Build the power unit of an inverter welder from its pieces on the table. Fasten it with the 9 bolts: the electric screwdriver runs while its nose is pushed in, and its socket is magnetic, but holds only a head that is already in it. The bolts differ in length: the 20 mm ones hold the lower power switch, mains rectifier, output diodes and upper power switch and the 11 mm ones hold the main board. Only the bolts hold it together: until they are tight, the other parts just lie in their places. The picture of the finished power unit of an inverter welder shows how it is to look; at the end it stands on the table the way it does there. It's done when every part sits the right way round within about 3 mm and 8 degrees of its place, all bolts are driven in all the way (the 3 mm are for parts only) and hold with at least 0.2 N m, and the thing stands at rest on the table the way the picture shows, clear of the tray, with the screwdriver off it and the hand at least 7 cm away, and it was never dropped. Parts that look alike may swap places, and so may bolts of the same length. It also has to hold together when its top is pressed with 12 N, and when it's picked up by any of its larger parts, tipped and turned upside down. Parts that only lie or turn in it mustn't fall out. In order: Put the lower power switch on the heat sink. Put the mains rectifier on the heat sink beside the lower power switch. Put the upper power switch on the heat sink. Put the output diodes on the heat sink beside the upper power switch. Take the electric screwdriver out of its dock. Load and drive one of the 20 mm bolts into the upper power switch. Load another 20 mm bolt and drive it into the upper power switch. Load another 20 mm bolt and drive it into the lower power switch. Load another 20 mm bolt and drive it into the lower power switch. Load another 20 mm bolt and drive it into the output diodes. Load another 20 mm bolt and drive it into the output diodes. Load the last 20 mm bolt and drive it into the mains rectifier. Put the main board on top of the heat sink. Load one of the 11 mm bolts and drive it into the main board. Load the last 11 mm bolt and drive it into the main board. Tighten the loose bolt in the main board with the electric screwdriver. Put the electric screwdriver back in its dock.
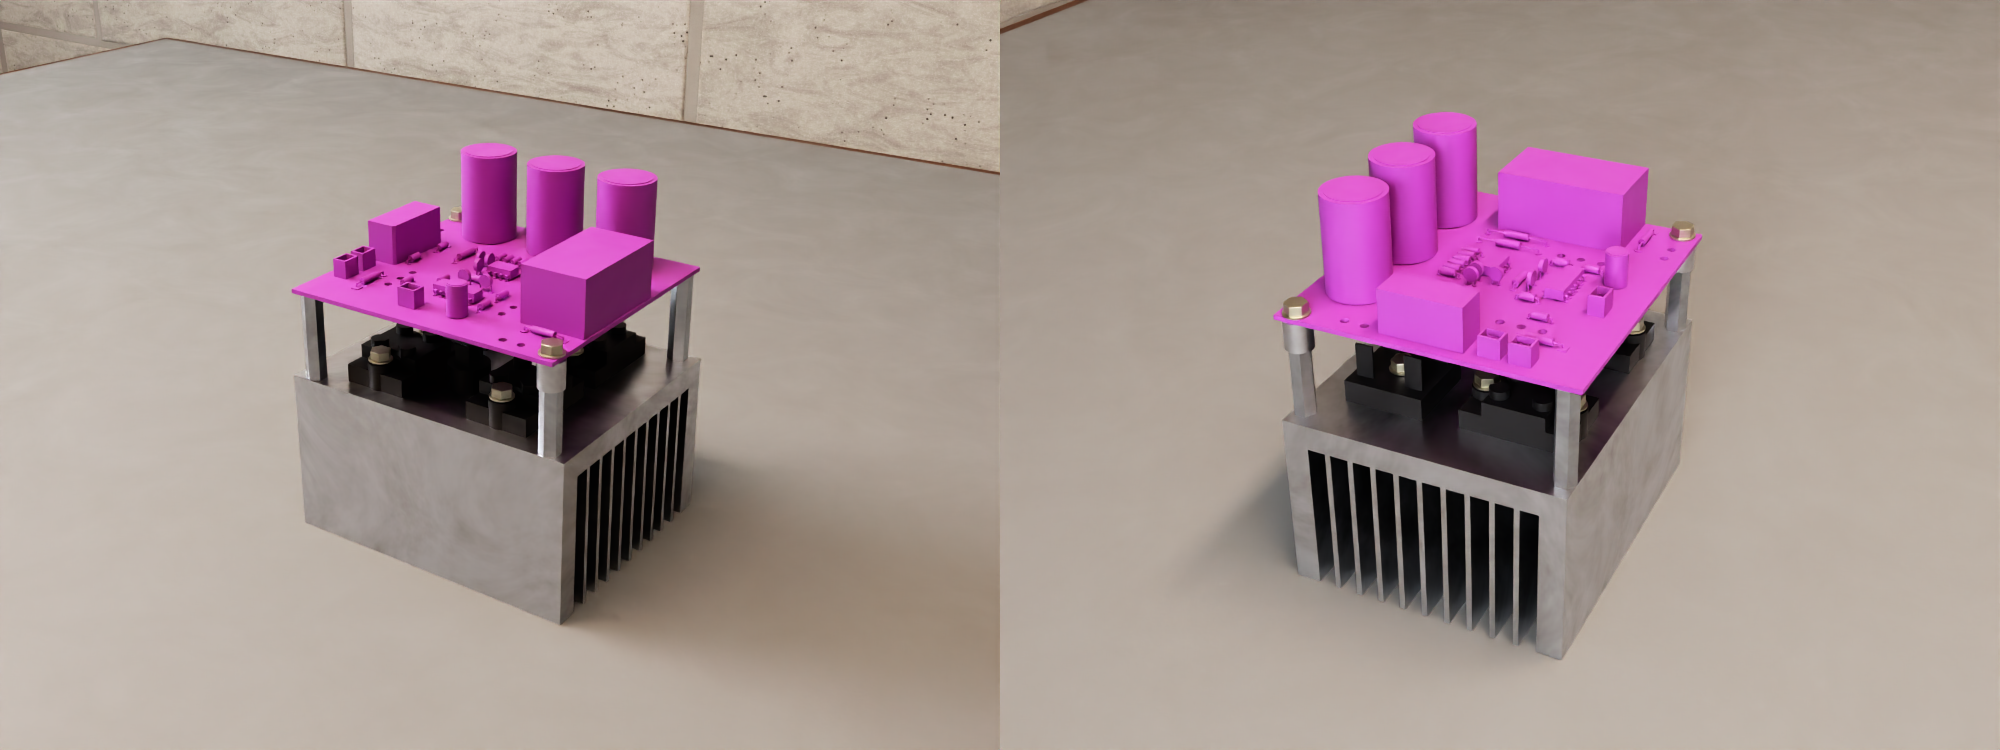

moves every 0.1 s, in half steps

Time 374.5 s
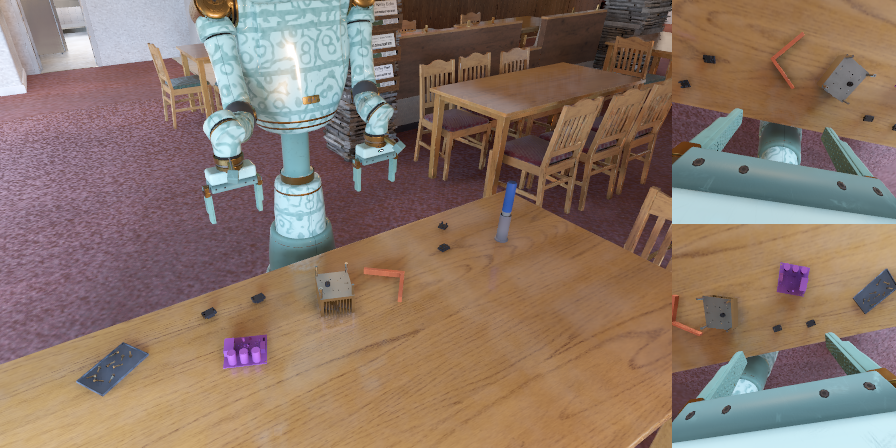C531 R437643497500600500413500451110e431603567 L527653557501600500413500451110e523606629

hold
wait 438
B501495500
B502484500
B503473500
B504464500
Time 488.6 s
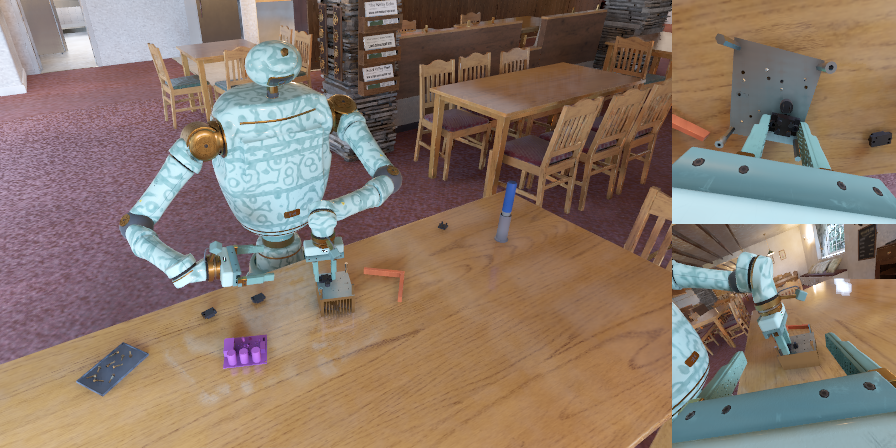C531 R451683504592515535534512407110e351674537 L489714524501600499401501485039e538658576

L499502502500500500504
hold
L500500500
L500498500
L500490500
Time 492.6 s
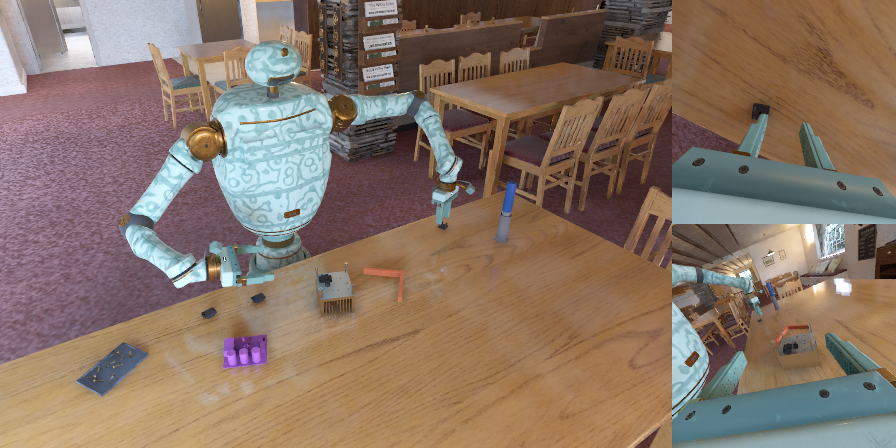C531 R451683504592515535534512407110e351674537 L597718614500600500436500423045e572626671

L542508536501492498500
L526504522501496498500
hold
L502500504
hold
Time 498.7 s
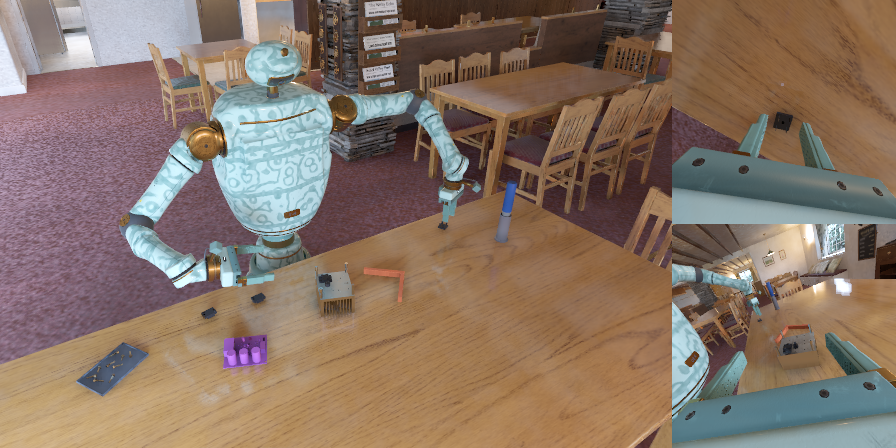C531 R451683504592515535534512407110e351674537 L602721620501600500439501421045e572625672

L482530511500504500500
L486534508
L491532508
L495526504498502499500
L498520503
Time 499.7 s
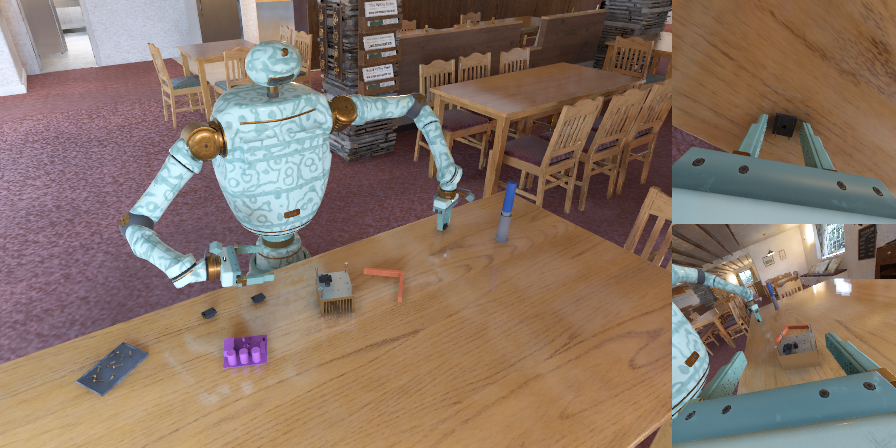C531 R451683504592515535534512407110e351674537 L599731622501600499437500422045e572629670

hold
hold
hold
hold
L499498502500500500492
hold
hold
L500500500
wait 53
R505498503497500498500 L500494500
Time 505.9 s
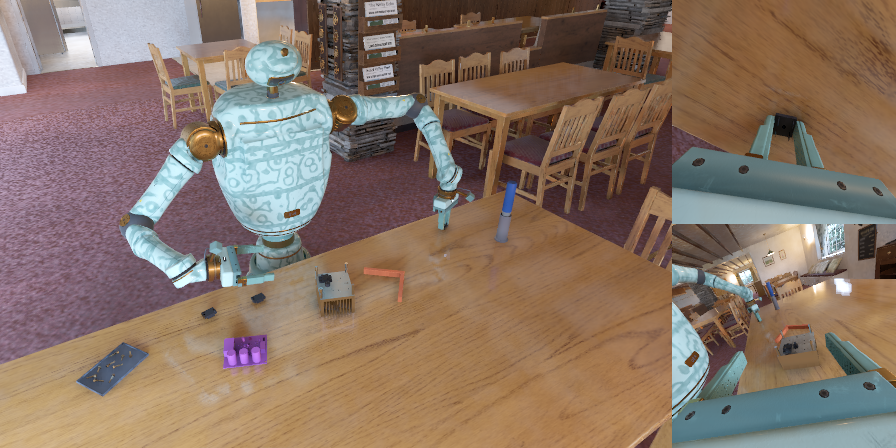C531 R451683504592515535534512407110e351674537 L599731622501600500437500423027e572629670

R512496507492498498500 L500486500
R525494512487496495500 L499474502
R537492516479496493500 L497462501
R548492521474494490500 L491456492498502503500
R553490524470494488500 L480456479495506509500
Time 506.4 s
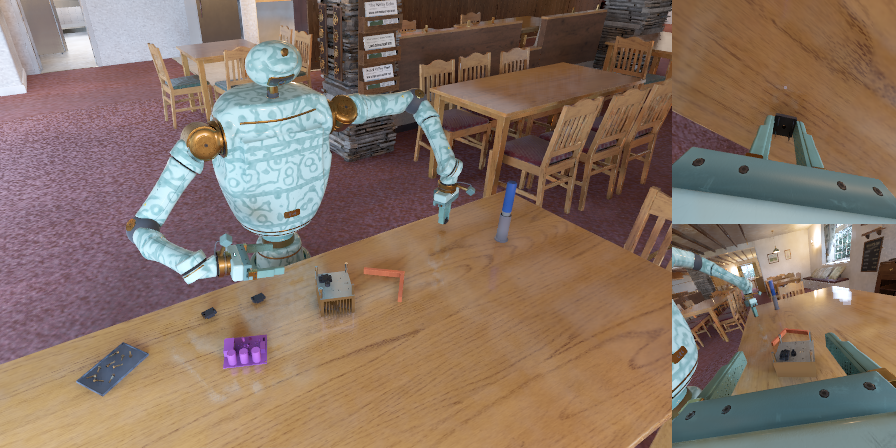C531 R459682507592515536537496407110e356678537 L598723622500600499436499423027e571625673

R558488524469494487500 L464460463490510513500
R557488526468492488500 L449468445486516517500
R558488527468492488500 L437474434482520520500
R558488527469492487500 L430478425480522523500
R558488527469494487500 L426478423479522525500
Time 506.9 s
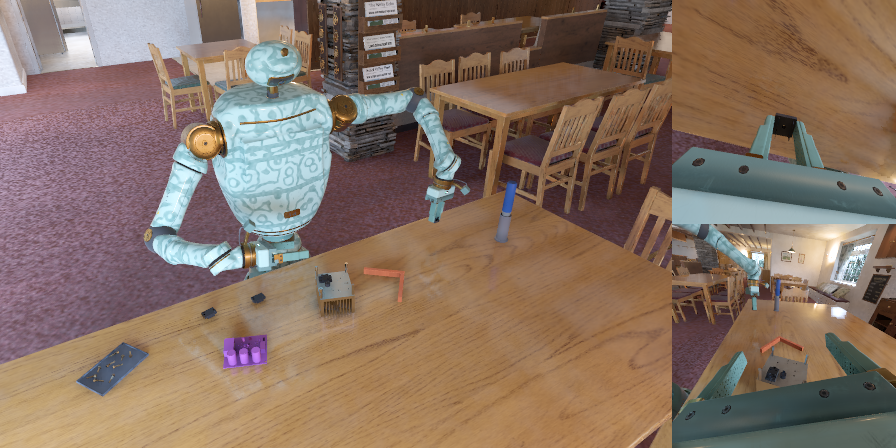C531 R474679514591514539541466416110e368685536 L585715607484598487428480434027e572625672

R555488525469494487500 L426480423479522525500
R555488525469492487500 L425478425480522523500
R555488525469492487500 L427478426478522522500
R555490525470494488500 L428476424475520523500
R552490523474496490500 L428474424475520523500
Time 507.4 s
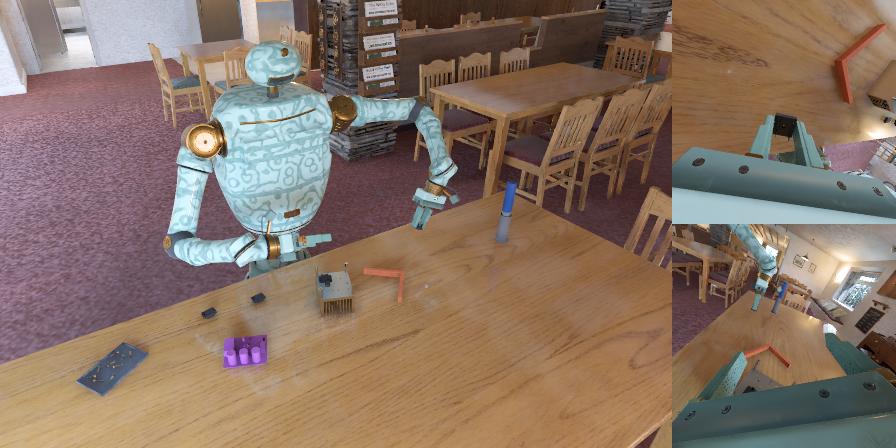C531 R489676520590515541540439432110e382689536 L566710587461589475423454455027e574631666

R546494520480496491500 L428472424475518520500e510524467
R540498518487498495500 L430474425471516518500
R534502517492498498500 L430474425471516518500
R532502516 L430474425471516518500
R529504514 L433472424470516520500
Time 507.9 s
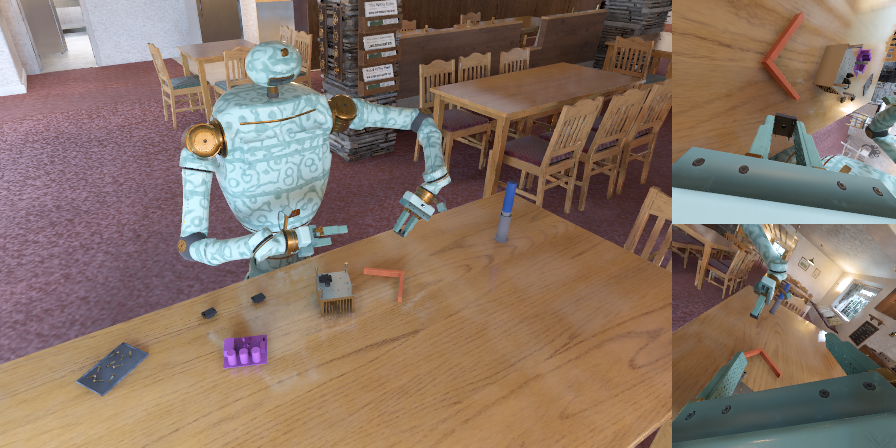C531 R500676525590515541539430441110e391691537 L547703567442573463428433481027e576639656

R527504513 L432474426470516520500
R520502509 L429474427469516517500
R514500508 L428474429468514516500
R507500504 L429470427468510516500
L431472428468508516500
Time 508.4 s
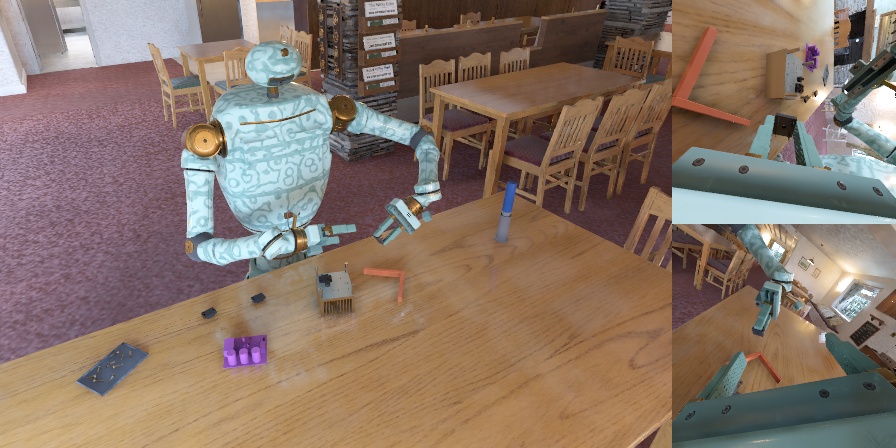C531 R505677527590515541539430441110e395692537 L529697548427551455439421511027e575652643

L432474426466508515500e480550447
L433474427466506515500
L432474429466506515500
L434474430466506515500
L437476434469506514500
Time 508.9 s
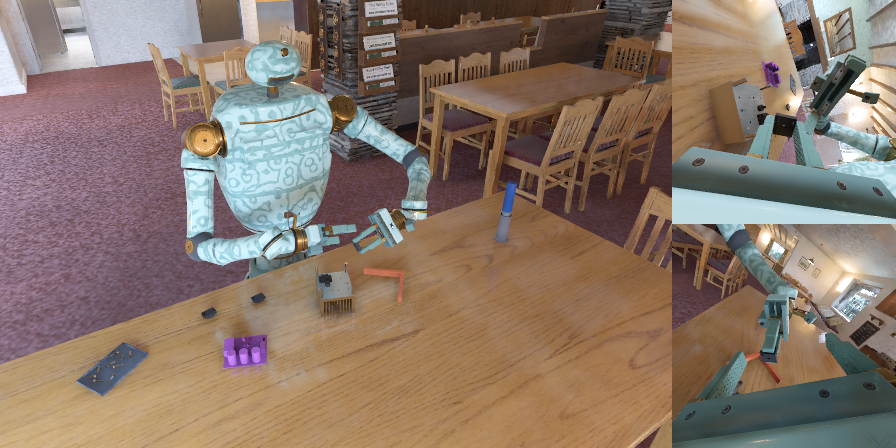C531 R505677527590515541539430441110e395692537 L511690528418525449452421539027e567666628

L443478439470506513500
L455482454476504509500e451546456
L471486467484502507500
L484494484493500505500
hold
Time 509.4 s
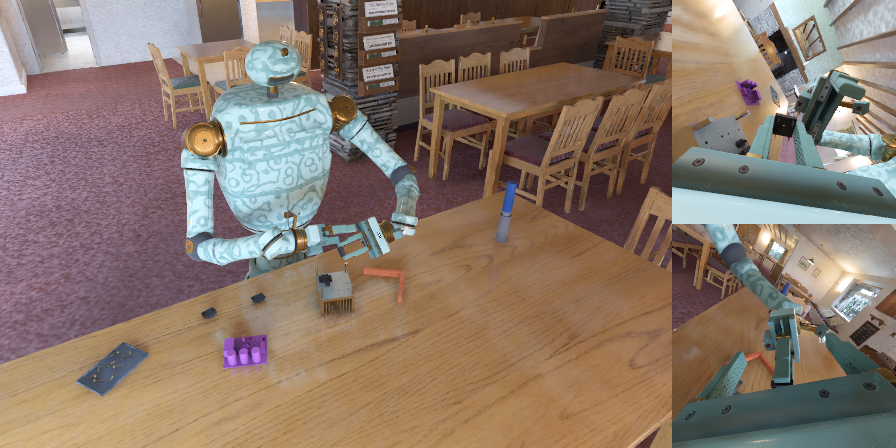C531 R505677527590515541539430441110e395692537 L501686517414509449460426555027e557676617

L500500500
hold
hold
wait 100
R494498499
R486498496 L500498500498500499500
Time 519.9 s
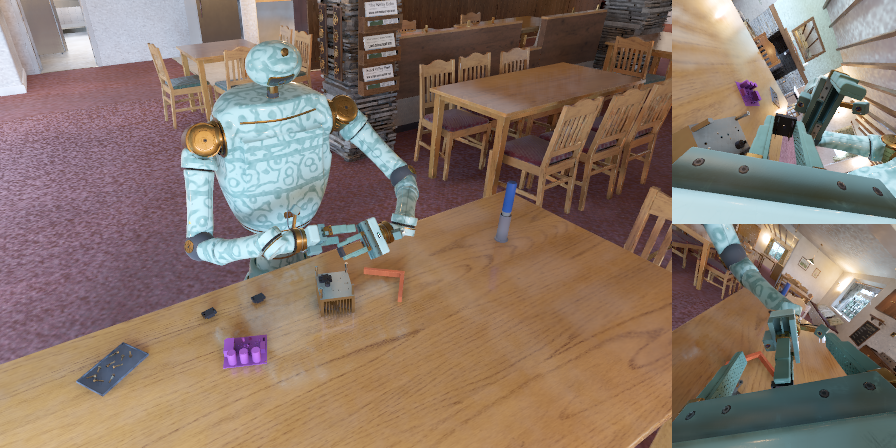C531 R504676527590515541539430441110e395692537 L501686517415508449460426554027e557676617

R474496490 L499500502500502493500
R463492484 L498502503499504486500
R455492479502500501500 L495506504497506473500
R448494475504502505500 L494512506494508462500
R442498469510504515500e450482483 L494514506491510451500
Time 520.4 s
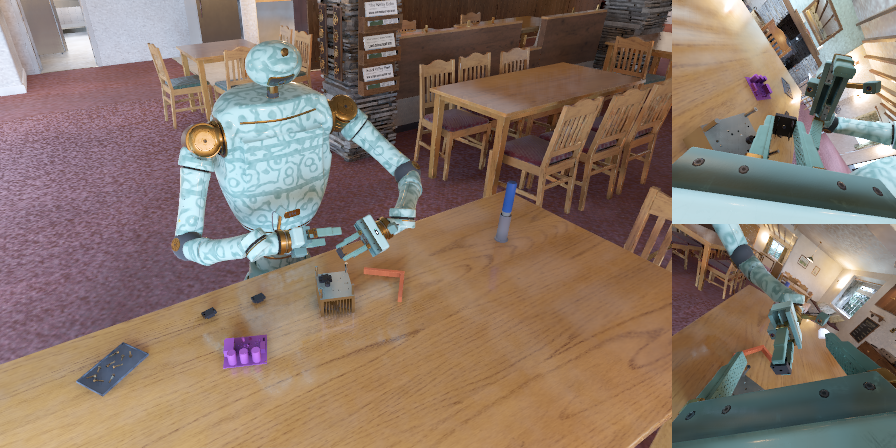C531 R493675521590517540540432439110e386690535 L500688518416525452448438559027e560672616

R435500460516508528500 L494516506492514445500
R429506455524512542500 L496516507494516441500
R423510449532514553500 L498516508494518441500
R422512446536520558500 L497516510496520442500
R421514445533524558500 L497514510498524443500
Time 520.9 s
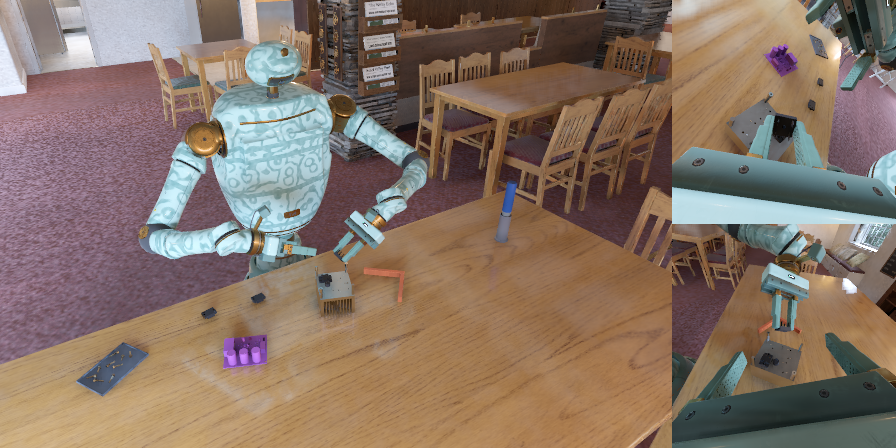C531 R474677509582544536551471419110e370675524 L499692520432563462435473571028e566659608

R420516447532528557500 L498514511500528444500
R418514446532530557500 L499512509501530445500
R416512445529534558500 L501512510504530449500
R416510442525538556500 L501512510506532450500
R416510442521542556500 L502512513508534449500
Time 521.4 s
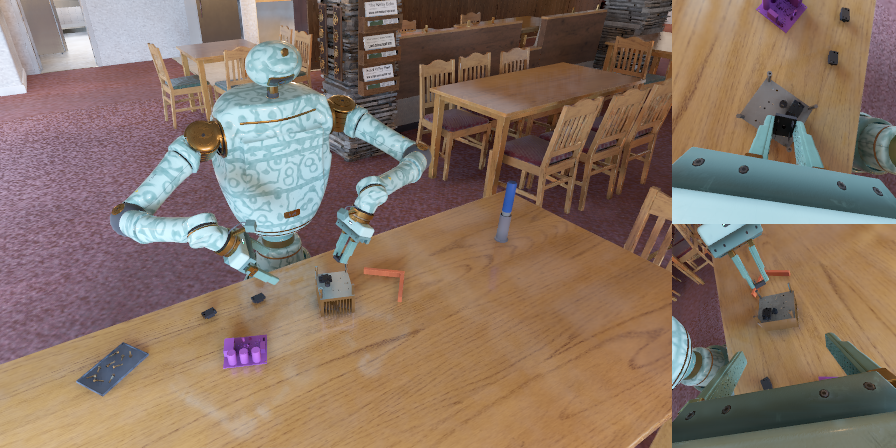C531 R453681494562573529526516405110e358655516 L499696522460589479451499587028e564648595

R417510443519544555500 L500510512512536451500
R423510449515544550500 L500508512514536455500
R432508454512540544500 L501510510515536458500
R446506465508532534500 L501516510512532463500
R463502476507522525500 L502524508511526469500
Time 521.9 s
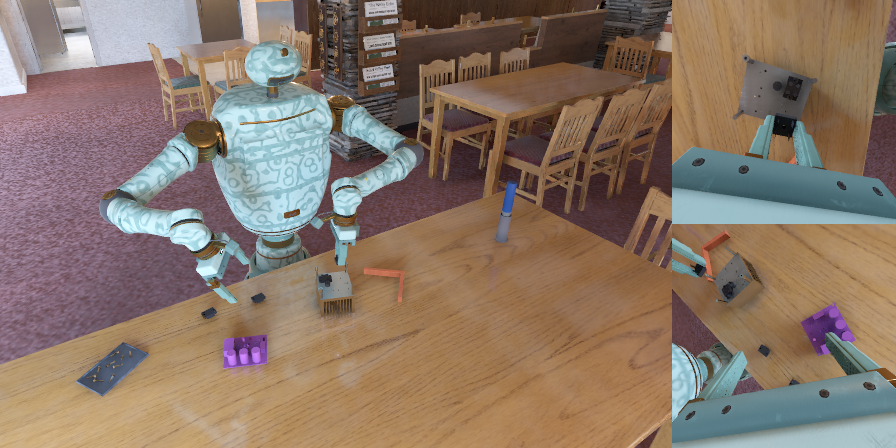C531 R435683482539590521483529406110e355644513 L499699525493600497481501598028e554638580

R481500489504510514500 L501534505506516481500
L501538503503508490500
L501534503
L499524502
L500512500
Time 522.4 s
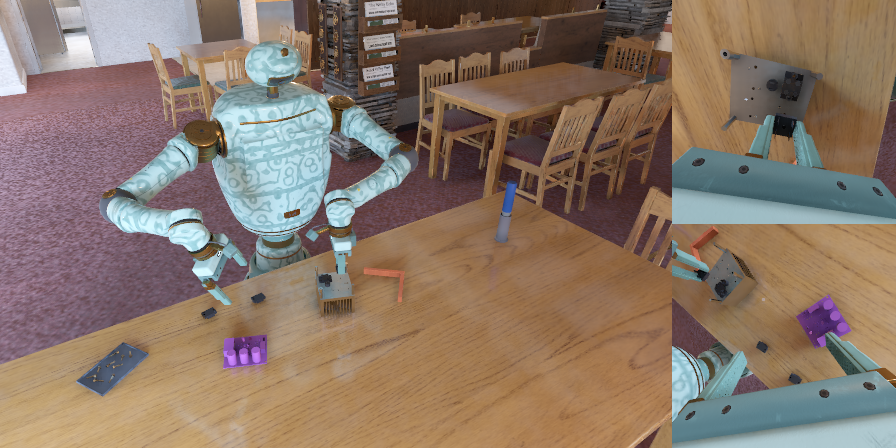C531 R434683481536591521480530407110e356643512 L500707525500600500486500599027e550641577

L499504502
L499500502
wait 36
L499504502
L497508501
L497514501500498500500
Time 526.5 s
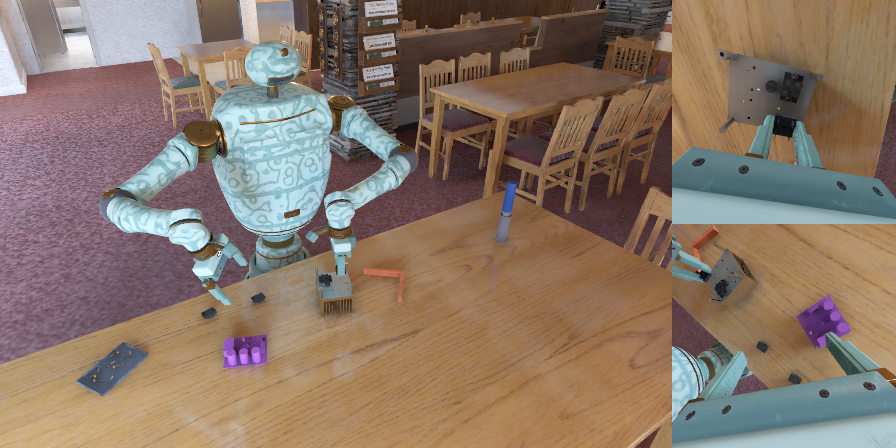C531 R434683481536591521480529407110e356643512 L500708525499600500486500599027e549642577

L499518502
L499520502
L500518500
L500514500
L499510502
